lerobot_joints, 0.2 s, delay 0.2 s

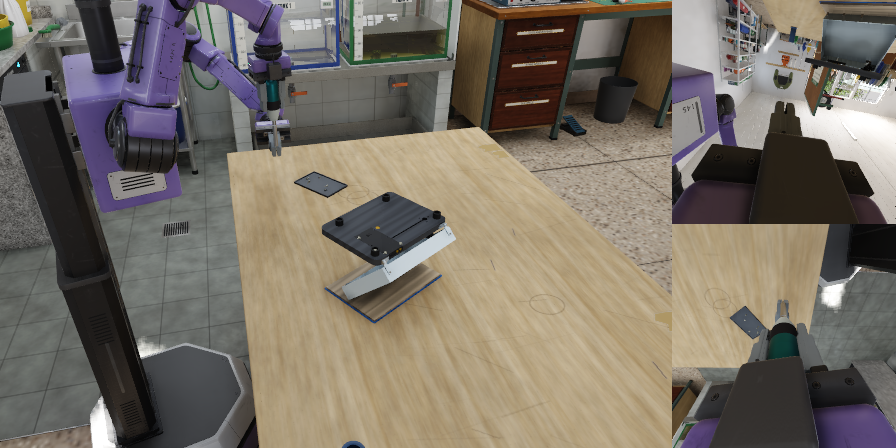R joints 163 -9 39 99 17 -72 152, 409 29 349, 0 4 -100, -100 1 0, 35. L joints 99 47 50 104 35 -63 68, 412 35 220, -26 -96 -10, 97 -26 0, 2. Torso joints 763. Base. Camera 7 -1210 827, 35 76 -55, 90 -43 -1
{"right_j1.pos": 163.2, "right_j2.pos": -8.6, "right_j3.pos": 39.1, "right_j4.pos": 98.7, "right_j5.pos": 17.1, "right_j6.pos": -72.3, "right_j7.pos": 151.8, "right_grip.pos": 38, "left_j1.pos": 98.5, "left_j2.pos": 47.3, "left_j3.pos": 49.7, "left_j4.pos": 103.7, "left_j5.pos": 35.0, "left_j6.pos": -63.3, "left_j7.pos": 68.5, "left_grip.pos": 2, "t1.pos": 763.4, "forward.pos": 0.0, "left.pos": 0.0, "turn_left.pos": 0.0}

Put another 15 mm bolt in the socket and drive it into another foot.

{"right_j1.pos": 163.2, "right_j2.pos": -8.6, "right_j3.pos": 39.1, "right_j4.pos": 98.4, "right_j5.pos": 17.3, "right_j6.pos": -73.0, "right_j7.pos": 152.1, "right_grip.pos": 1, "left_j1.pos": 98.5, "left_j2.pos": 47.3, "left_j3.pos": 49.7, "left_j4.pos": 103.7, "left_j5.pos": 35.0, "left_j6.pos": -63.4, "left_j7.pos": 68.5, "left_grip.pos": 18, "t1.pos": 763.5, "forward.pos": 0.0, "left.pos": 0.0, "turn_left.pos": 0.0}
